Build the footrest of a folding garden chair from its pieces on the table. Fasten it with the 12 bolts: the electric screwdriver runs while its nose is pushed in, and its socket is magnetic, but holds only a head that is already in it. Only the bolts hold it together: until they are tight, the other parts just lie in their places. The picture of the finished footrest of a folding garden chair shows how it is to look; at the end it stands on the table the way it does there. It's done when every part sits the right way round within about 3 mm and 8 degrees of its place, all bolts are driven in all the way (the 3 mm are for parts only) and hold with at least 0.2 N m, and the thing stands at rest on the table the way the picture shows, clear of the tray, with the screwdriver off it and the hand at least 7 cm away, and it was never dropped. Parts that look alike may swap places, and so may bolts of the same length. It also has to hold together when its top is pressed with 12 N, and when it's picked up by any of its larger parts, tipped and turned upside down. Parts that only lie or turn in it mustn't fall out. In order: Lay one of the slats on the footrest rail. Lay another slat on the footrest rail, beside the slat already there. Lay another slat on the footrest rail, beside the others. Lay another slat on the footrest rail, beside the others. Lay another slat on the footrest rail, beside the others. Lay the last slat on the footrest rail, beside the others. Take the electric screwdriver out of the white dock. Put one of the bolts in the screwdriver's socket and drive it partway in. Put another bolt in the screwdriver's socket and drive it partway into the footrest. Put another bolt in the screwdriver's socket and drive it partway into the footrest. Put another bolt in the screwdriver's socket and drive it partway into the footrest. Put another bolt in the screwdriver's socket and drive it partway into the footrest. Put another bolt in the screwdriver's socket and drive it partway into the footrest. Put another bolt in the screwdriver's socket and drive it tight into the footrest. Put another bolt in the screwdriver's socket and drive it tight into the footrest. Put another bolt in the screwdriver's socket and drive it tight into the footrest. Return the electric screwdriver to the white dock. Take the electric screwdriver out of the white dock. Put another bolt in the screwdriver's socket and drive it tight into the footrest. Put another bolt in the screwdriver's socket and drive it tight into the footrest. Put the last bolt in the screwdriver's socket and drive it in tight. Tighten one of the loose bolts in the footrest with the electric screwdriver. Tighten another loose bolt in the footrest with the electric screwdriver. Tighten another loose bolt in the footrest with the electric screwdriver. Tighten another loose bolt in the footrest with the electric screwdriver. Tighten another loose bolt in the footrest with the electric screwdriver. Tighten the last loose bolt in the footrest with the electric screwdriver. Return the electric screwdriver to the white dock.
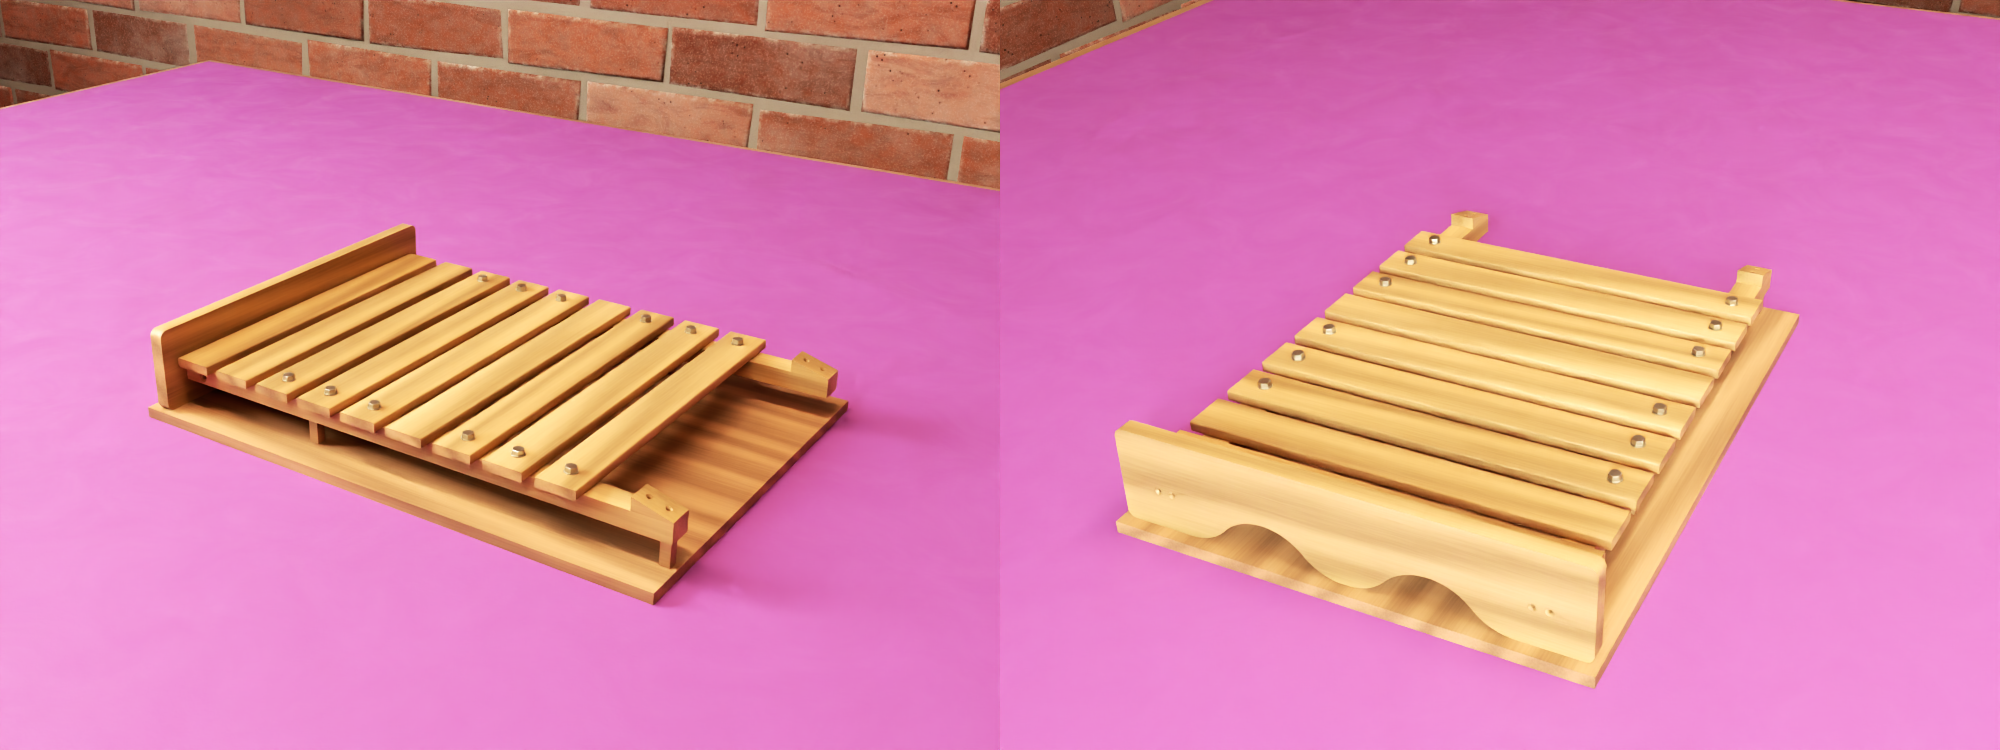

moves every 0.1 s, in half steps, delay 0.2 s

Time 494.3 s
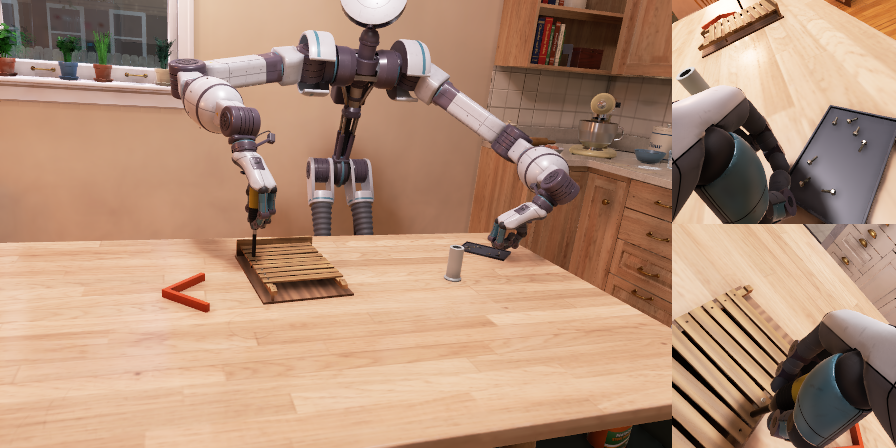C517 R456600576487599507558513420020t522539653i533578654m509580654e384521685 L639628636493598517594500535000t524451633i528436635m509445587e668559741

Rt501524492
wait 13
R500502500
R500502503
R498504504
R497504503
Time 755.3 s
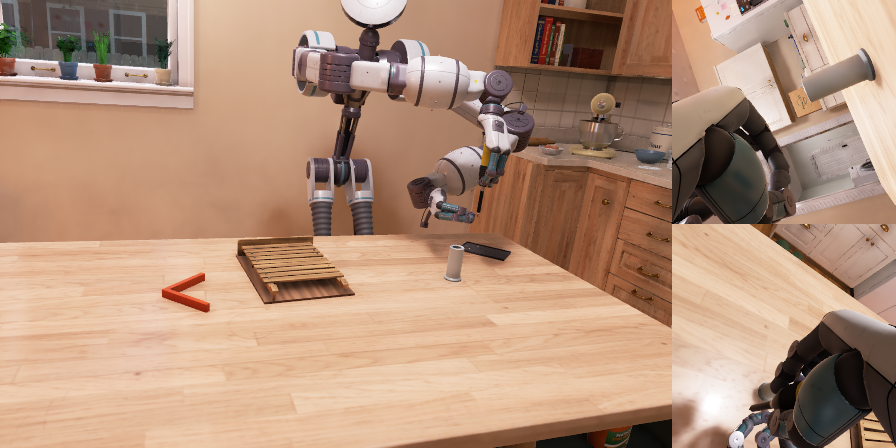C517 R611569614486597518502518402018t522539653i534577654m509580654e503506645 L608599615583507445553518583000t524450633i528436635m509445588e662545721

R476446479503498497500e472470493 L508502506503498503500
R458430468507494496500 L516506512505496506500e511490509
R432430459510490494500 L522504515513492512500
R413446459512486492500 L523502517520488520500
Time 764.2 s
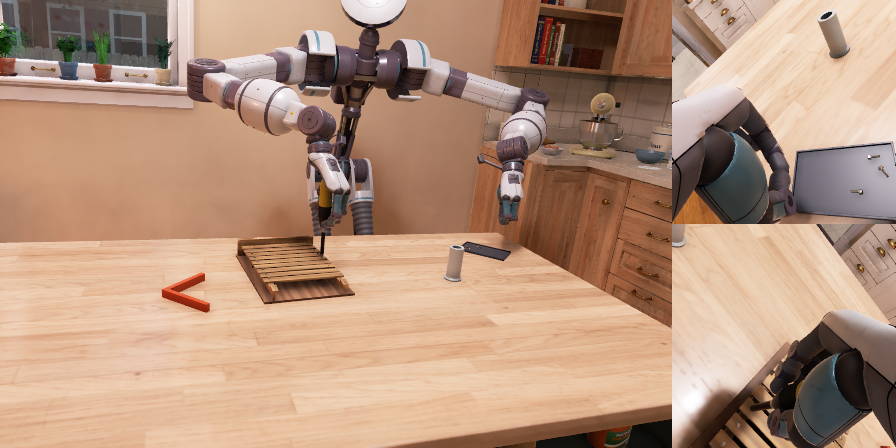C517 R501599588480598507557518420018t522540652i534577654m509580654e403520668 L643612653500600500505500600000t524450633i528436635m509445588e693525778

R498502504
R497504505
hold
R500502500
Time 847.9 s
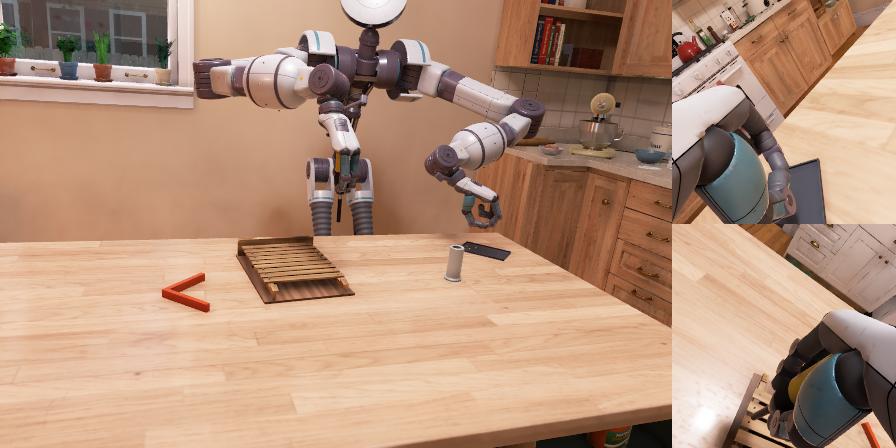C517 R513570578497599515531516406022t522539653i533581654m509581654e412517660 L625614644522597490408524532000t524449633i528436634m509444578e672531727

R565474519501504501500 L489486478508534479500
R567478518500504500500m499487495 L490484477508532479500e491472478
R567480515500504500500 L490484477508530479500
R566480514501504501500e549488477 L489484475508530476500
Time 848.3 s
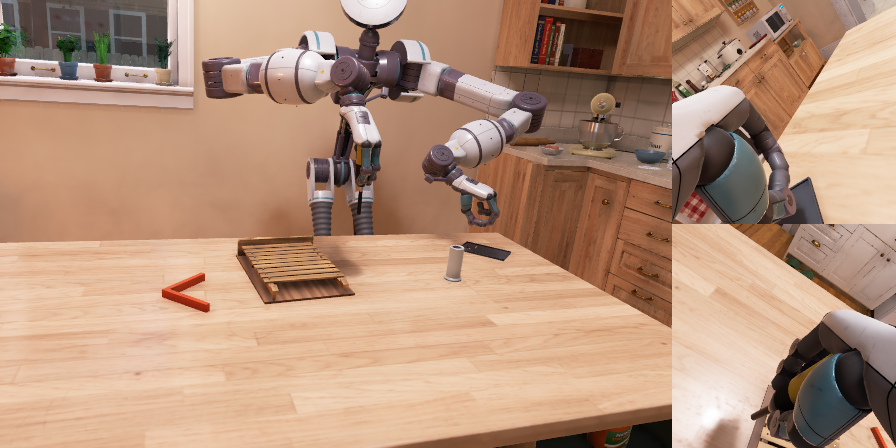C517 R526566582497598517528517406022t522539653i533581654m509581654e421516655 L624611639533594489423534554000t524449633i528436634m509444578e671526723

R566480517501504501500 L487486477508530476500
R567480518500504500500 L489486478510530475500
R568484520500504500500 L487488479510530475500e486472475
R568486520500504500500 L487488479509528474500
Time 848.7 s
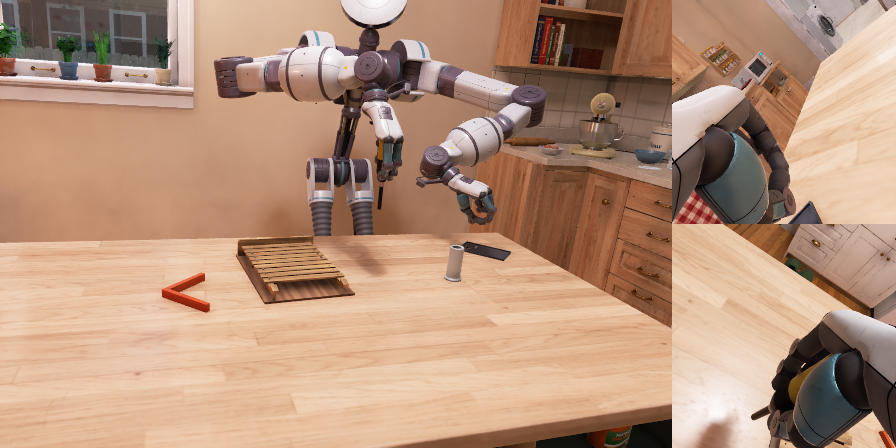C517 R539562584497598518525518405022t522539653i533581654m508581654e432515650 L622607634546588486442541571000t524449633i528436634m509444578e668521718

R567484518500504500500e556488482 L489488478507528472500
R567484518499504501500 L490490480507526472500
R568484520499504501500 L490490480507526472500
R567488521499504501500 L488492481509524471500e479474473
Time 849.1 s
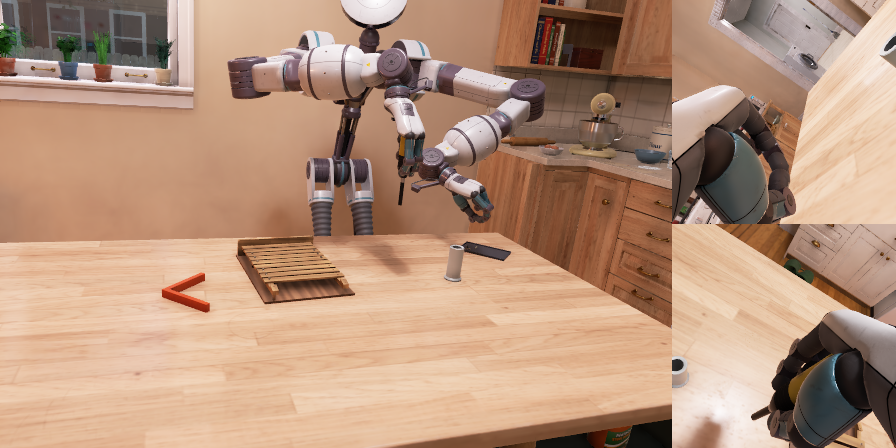C517 R553560588497598518522519404022t522539653i533581654m508581654e443513647 L620605630559579481466545583000t524449633i528436634m509444578e664516713

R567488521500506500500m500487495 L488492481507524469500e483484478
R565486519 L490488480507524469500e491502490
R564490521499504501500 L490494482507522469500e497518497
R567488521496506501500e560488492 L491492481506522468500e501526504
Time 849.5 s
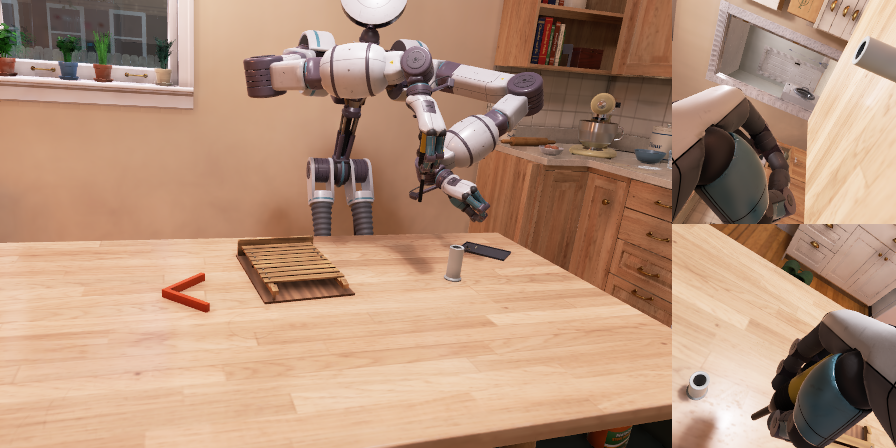C517 R567557591498598518519518403022t522539653i533581654m509581654e455513644 L618602625570566474491545589000t524449633i528436634m509444578e661513709

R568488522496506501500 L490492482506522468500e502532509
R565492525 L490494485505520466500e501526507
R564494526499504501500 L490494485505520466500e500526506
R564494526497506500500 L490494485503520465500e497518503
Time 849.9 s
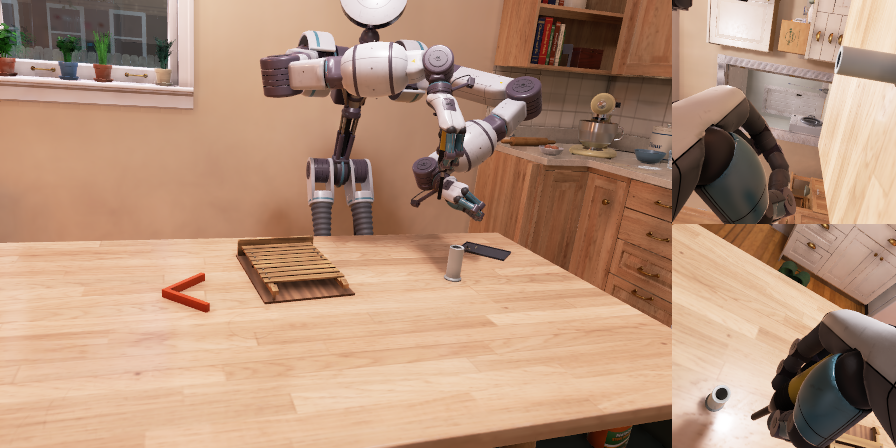C517 R580555595497599517515517403022t522539653i533581654m509581654e467511642 L616600621579550466514540591000t524449633i528436634m509444578e661518709

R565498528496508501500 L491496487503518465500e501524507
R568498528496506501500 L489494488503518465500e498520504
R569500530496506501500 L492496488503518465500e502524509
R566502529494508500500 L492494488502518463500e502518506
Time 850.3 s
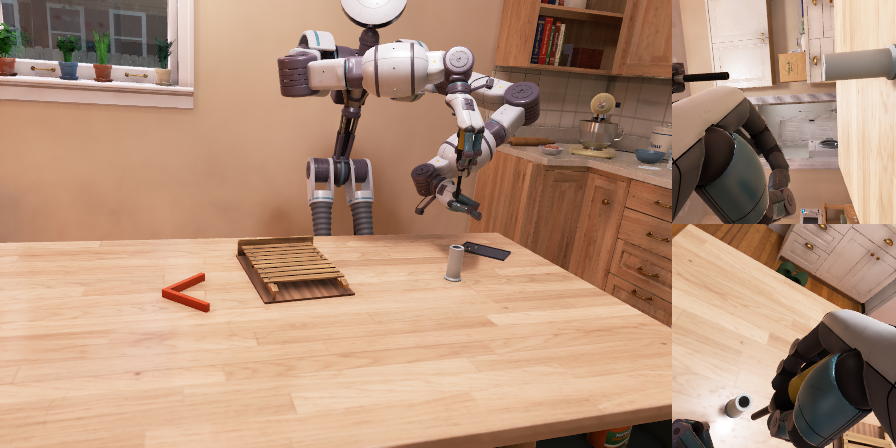C517 R593555600498599515511515402022t522539653i533581654m509581654e480510642 L614598617584531456534532588000t524449633i528436634m509444578e661523710

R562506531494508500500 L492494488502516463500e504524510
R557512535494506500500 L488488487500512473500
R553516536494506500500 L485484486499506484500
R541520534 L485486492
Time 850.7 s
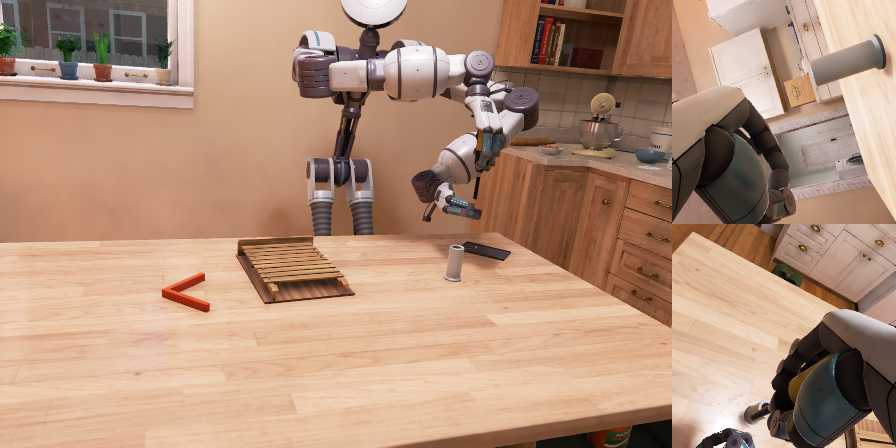C517 R606556606498599512506513401022t522539653i533581654m509581654e493510643 L613596615584510447550519584000t524449633i528436634m509444578e661527711

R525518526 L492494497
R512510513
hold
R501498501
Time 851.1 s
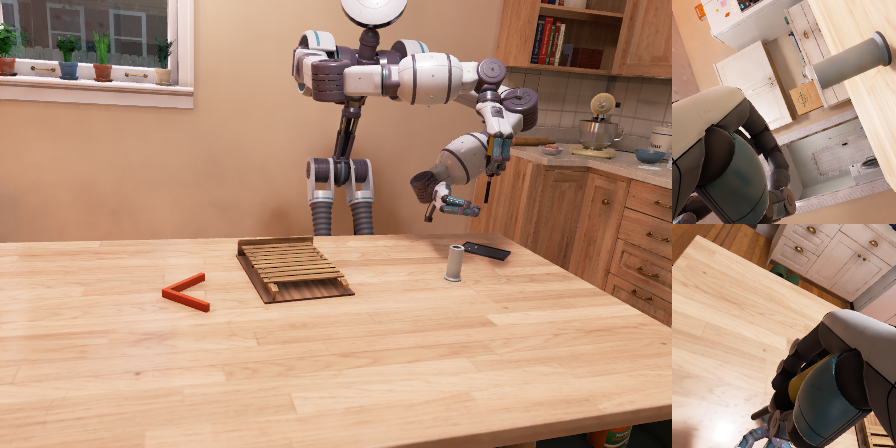C517 R614560612498599510504510401022t522539653i533581654m509581654e499513645 L610594613584507446553518583000t524449633i528436634m509444578e660526710

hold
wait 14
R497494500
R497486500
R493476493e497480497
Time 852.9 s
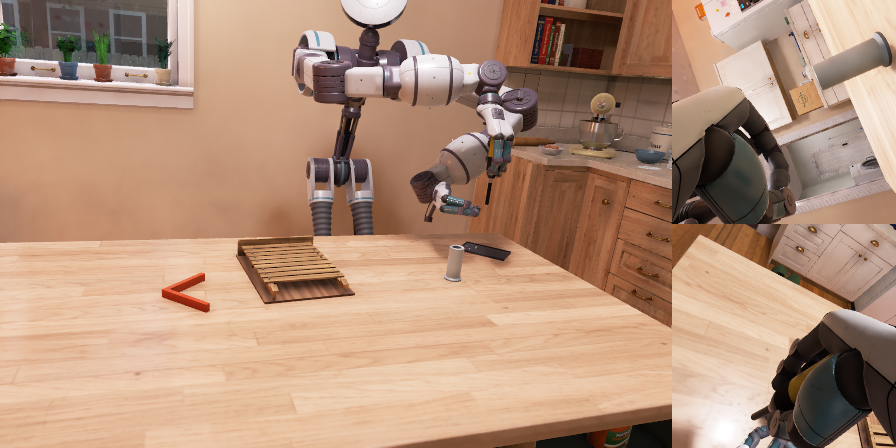C517 R614561612498599511504511401022t522539653i533581654m509581654e499513645 L610594613584507446553518583000t524449633i528436634m509444578e660526710

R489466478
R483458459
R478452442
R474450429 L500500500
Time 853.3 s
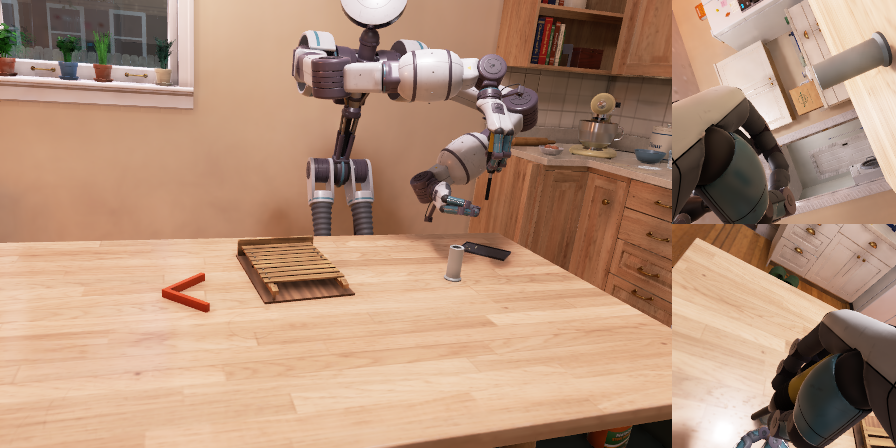C517 R612555608498599510504510401022t522539653i533581654m509581654e497509644 L610594613584507446553518583000t524449633i528436634m509444578e660526710

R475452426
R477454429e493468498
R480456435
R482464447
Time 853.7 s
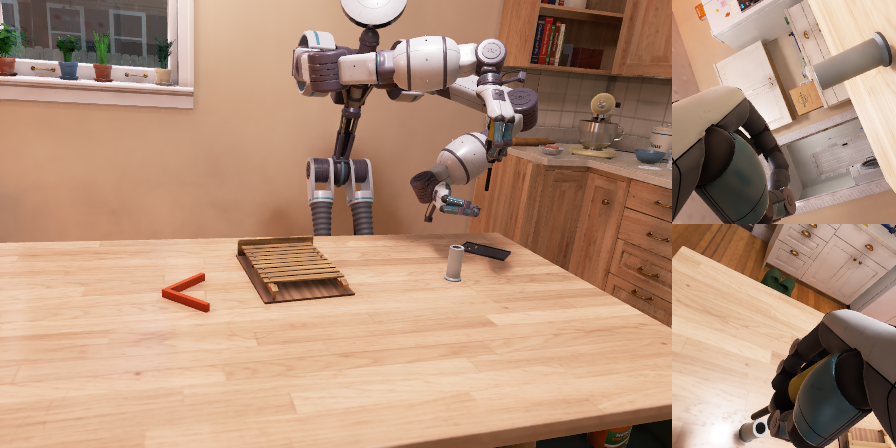C517 R607546594498599511504511401022t522539653i533581654m509581654e495504644 L610594613584507446553518583000t524449633i528436634m509444578e660526710

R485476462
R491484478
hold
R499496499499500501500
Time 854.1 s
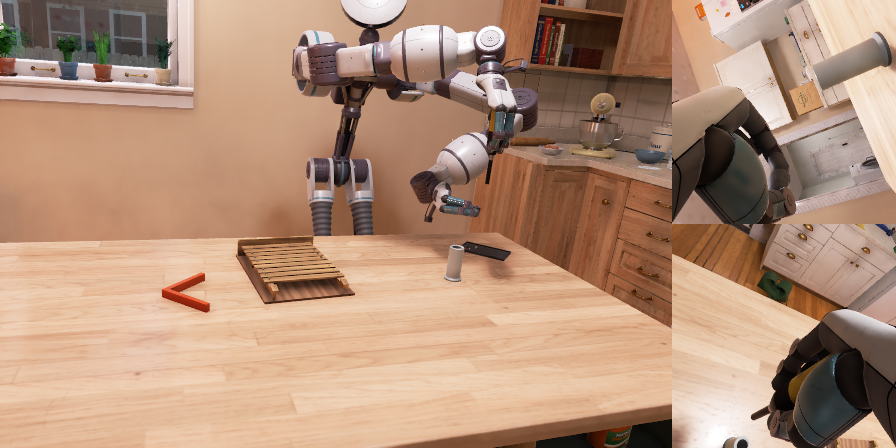C517 R604540585498599511504511401022t522539653i533581654m509581654e495501643 L610594613584507446553518583000t524449633i528436634m509444578e660526710

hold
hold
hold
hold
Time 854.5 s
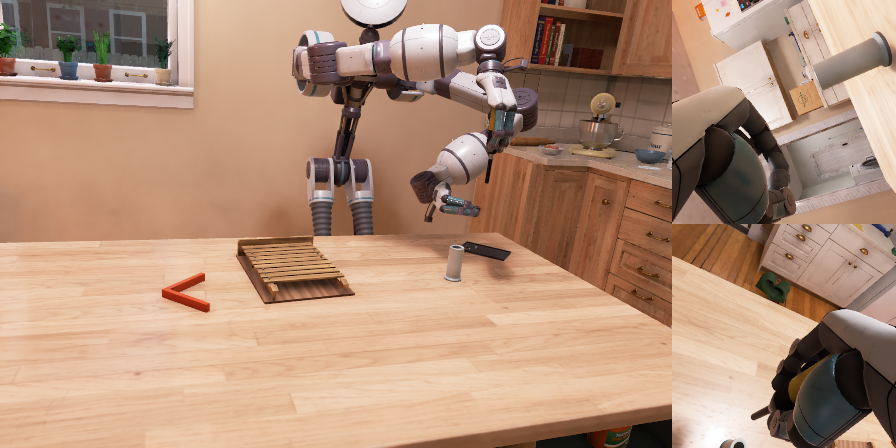C517 R604540585498599510504510401022t522539653i533581654m509581654e495500644 L610594613584507446553518583000t524449633i528436634m509444578e660526710

hold
L501500501
L508502506503500503500
L516504512505498506500
L520504517512492513500
L519502518519486521500
L519500518524484527500
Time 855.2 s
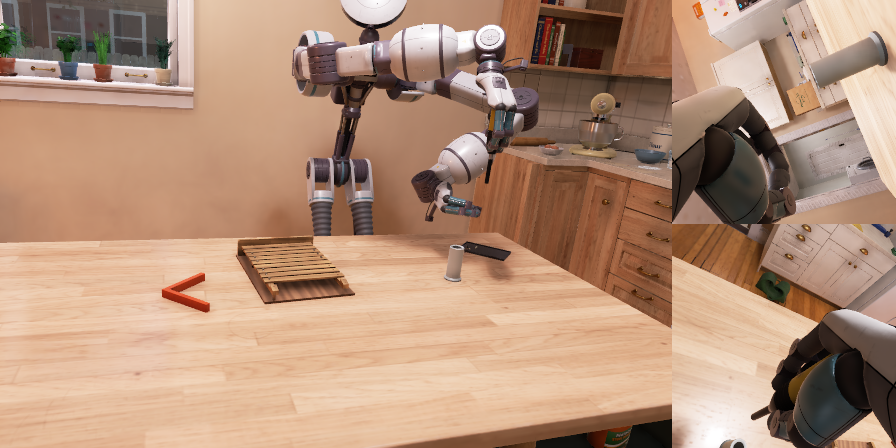C517 R604540585498599510504510401022t522539653i533581654m509581654e495500643 L613595615584511447551517584000t524449633i528436634m509444578e662525713

L519500521525484528500
L521500521524486530500e527480527
L523500523524486530500
L527500524522486531500
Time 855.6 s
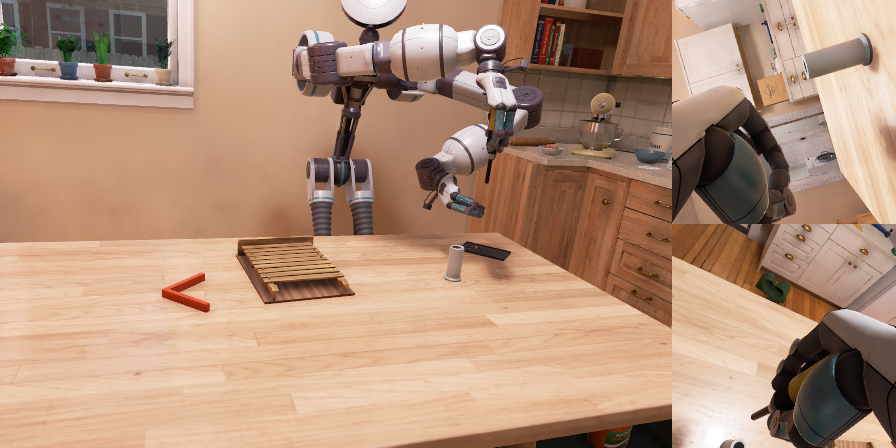C517 R604540585498599510504510401022t522539653i533581654m509581654e495500643 L617596619585533460539510591000t524449633i528436634m509444578e667523718

Ri499489497 L527502527522486534500
L529504530522488534500e533480543
L531504532519488534500
L529504533518488535500
